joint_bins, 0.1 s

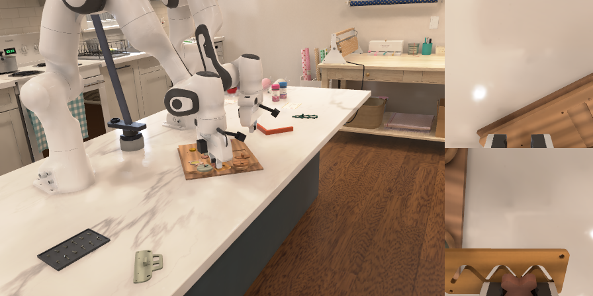R joints 22 19 -1 137 1 23 -34, 532 -174 86, 2 1 -100, 82 -58 1, 27. L joints 62 18 -36 144 27 24 14, 483 186 85, 0 0 -100, 18 -98 1, 20. Camera 1167 -1151 567, -50 80 -35, 86 51 -6

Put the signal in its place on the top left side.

136 128 126 127 131 129 154 55 117 125 129 132 126 125 106 63
